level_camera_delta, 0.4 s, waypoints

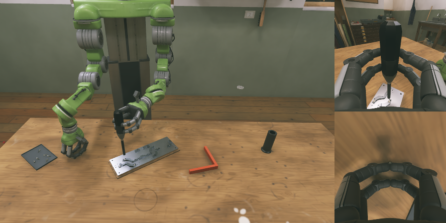R -422 718 721, -4 100 2, -51 0 -86, 0, tips 19 -7 131, 18 7 131, -18 7 131, -18 -6 132. L -182 506 667, -52 12 -85, -85 1 52, 27, tips 18 21 146, 18 -22 146, -18 -22 146, -18 21 146. Base. Camera 717, 1 55 84, 100 -1 0

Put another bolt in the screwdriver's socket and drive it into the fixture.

R500495501500500500500t500503498i500494497m500494496r500507495 L500499500500500500486t500469484i500543476m500542476r501458475
